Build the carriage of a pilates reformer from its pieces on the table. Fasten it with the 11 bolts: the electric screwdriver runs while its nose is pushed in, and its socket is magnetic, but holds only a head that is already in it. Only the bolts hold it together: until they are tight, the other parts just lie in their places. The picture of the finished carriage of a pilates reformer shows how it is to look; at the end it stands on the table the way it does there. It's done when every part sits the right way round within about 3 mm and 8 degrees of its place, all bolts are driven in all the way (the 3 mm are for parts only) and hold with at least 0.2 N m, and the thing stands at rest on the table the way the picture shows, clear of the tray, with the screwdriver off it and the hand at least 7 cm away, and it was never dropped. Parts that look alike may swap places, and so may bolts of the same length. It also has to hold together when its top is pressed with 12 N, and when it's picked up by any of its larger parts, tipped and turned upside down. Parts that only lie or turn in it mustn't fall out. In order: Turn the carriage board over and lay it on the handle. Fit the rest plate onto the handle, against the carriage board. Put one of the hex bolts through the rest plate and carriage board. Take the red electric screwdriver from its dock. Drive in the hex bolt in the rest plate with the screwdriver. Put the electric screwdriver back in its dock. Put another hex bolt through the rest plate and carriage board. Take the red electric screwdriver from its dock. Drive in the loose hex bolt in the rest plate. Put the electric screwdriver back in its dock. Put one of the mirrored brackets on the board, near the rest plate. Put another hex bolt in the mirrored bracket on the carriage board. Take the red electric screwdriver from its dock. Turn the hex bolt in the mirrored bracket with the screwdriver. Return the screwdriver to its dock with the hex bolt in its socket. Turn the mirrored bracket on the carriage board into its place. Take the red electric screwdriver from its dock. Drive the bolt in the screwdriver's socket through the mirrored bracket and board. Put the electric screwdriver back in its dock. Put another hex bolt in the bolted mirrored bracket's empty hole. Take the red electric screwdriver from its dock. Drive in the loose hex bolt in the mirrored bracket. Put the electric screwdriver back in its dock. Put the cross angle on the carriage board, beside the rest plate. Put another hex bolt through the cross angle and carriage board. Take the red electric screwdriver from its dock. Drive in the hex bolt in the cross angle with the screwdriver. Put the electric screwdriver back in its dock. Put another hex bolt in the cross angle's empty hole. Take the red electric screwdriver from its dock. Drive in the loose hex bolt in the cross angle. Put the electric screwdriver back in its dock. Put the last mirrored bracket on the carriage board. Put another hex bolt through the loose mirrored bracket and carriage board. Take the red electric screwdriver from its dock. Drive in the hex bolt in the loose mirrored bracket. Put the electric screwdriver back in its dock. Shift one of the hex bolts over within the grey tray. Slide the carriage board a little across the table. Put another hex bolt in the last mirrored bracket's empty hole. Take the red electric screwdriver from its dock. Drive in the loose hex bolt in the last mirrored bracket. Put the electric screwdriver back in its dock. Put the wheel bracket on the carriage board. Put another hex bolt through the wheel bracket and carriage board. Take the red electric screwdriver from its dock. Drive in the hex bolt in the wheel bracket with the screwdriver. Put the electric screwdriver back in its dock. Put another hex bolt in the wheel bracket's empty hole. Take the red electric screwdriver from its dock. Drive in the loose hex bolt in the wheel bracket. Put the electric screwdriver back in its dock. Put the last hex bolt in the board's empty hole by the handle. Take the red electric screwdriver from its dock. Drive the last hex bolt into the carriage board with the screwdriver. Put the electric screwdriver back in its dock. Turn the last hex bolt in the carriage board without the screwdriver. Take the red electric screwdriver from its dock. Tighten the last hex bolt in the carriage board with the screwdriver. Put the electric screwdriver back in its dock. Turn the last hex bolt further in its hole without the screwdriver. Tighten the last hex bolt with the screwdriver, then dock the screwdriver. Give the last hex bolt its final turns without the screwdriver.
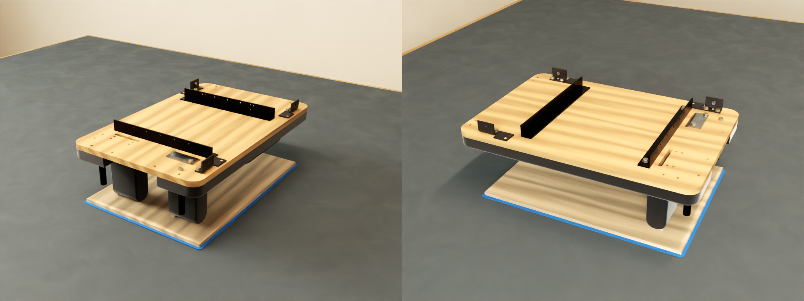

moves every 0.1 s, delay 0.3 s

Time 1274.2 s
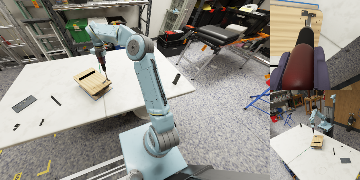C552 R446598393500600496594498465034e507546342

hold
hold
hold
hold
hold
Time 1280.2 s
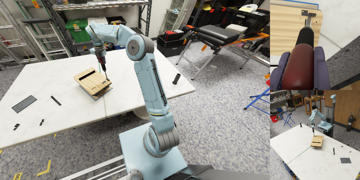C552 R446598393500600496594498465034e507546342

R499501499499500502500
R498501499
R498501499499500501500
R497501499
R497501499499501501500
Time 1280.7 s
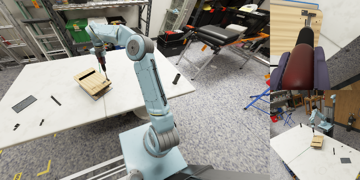C552 R445598393501600496594498465034e507546342

R497501500
R497501500499500501500
R497502499
hold
hold
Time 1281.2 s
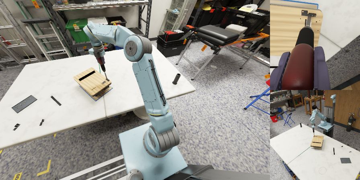C552 R444598393503600496593496464034e505546342

hold
hold
hold
hold
hold
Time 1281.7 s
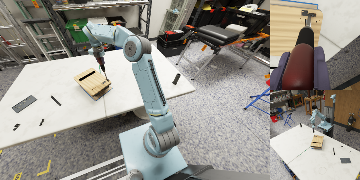C552 R444599392504600497593495464034e504547342

hold
hold
hold
hold
hold
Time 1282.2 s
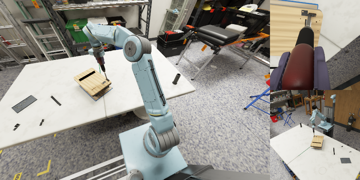C552 R444599392504600497593495464034e504547342

hold
hold
hold
hold
hold
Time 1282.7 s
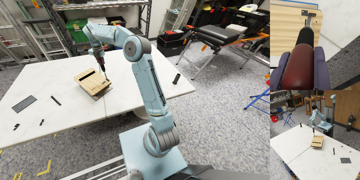C552 R444599392504600497593495464034e504547342

hold
hold
hold
hold
hold
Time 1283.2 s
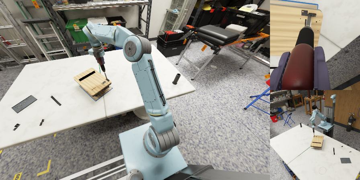C552 R444599392504600497593495464034e504547342

hold
hold
hold
hold
R498500500
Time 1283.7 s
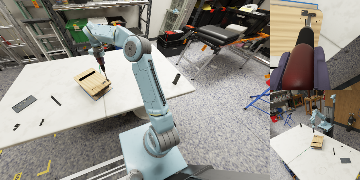C552 R444599392504600497593495464034e504547342

R497500500499500502500
hold
R498500499
hold
R497501500
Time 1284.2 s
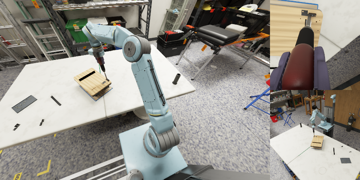C552 R443599392504600497593495464034e504547342

hold
hold
R498501500499500503500
hold
hold
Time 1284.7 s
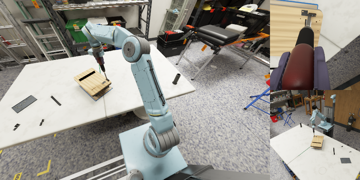C552 R443599392505600497593494464034e503547342

hold
hold
hold
hold
hold
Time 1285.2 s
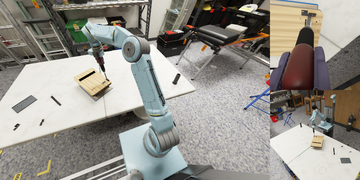C552 R443599392505600497593494464034e503547342

hold
hold
hold
hold
hold
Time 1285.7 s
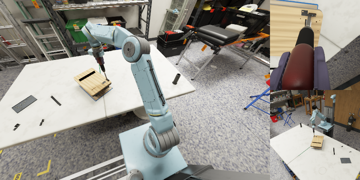C552 R443599392505600497593494464034e503547342

hold
hold
hold
hold
hold
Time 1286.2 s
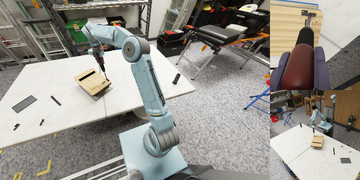C552 R443599392505600497593494464034e503547342

hold
hold
hold
hold
hold
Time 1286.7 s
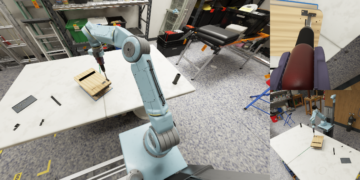C552 R443599392505600497593494464034e503547342

hold
hold
hold
hold
hold
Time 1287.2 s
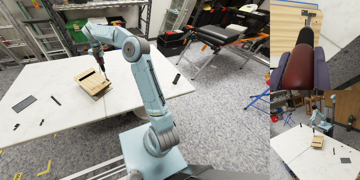C552 R443599392505600497593494464034e503547342

hold
hold
hold
hold
hold
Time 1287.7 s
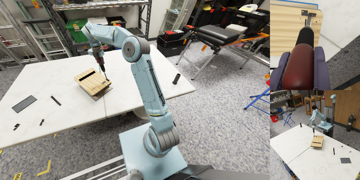C552 R443599392505600497593494464034e503547342

hold
hold
hold
hold
hold
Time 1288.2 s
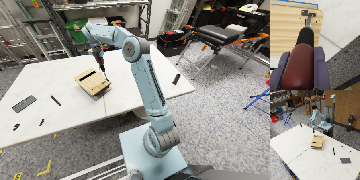C552 R443599392505600497593494464034e503547342

hold
hold
hold
hold
hold
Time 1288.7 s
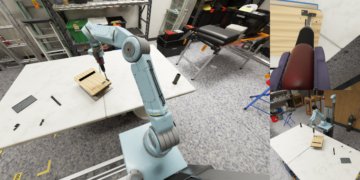C552 R443599392505600497593494464034e503547342

hold
hold
hold
hold
hold
